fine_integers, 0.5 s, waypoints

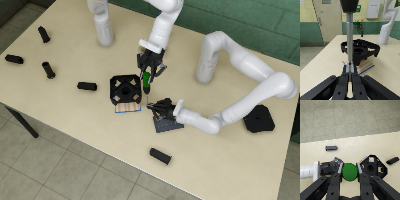R 440 149 1122, 50 -7 -87, -13 -99 0, 31. L 443 173 893, 0 -98 -21, -100 0 -1, 2. Camera 1017 433 1987, -47 -22 -85, -43 90 1
44048,14859,112204,29939,-1996,8022,3070,44318,17264,89321,13581,-13664,11067,173

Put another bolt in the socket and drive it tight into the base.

44009,14809,112307,29938,-1990,8030,0,44400,17315,89778,13688,-13745,11026,0
